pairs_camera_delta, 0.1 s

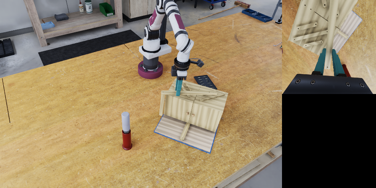R 174 -13 1024, -1 75 66, 1 66 -75, 20. Camera 880, 1 -74 -67

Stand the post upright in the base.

position x=+8 y=+4 z=-8 rotation rx=-0.2 ry=-6.3 rz=-5.7 grip=-19
